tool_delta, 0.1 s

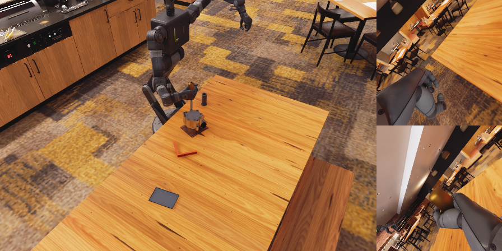R 32 1079 1575, 54 -7 84, 83 -8 -55, 0, tips 35 64 102, 20 38 68, 6 37 67, -9 33 63, -22 32 59. L 435 985 2199, 0 100 0, -59 0 80, 7, tips 18 -31 106, 18 -63 108, 6 -44 74, -10 -40 66, -21 -39 60. Base. Camera 1383, -1 67 74, 100 2 0

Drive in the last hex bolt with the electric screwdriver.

R510501502500500500500t499502499i501506488m500508489r498511492l499509489 L500500500500500500499t500500499i500501500m500500500r500500500l500500500 B500500500
